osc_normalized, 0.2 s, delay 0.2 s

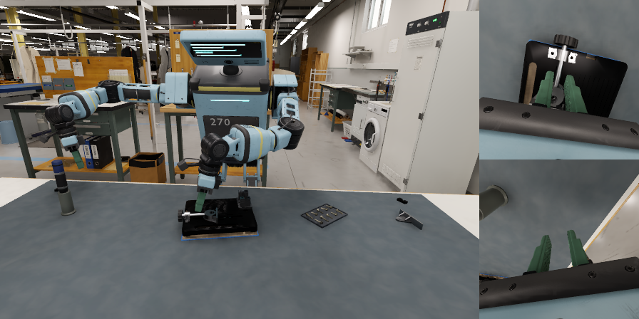R 386 -587 889, 0 20 -98, -84 -54 -11, 28. L 588 -58 840, 7 -26 -96, -98 -18 -2, 19. Base. Camera 1337 122 1271, -94 -6 -33, -7 100 1

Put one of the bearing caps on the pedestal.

[-0.023, -0.249, -0.129, -0.099, 0.020, -0.205, 0.50, 0.000, 0.000, 0.000, 0.000, 0.000, 0.000, 0.66, 0.000, 0.000, 0.000]
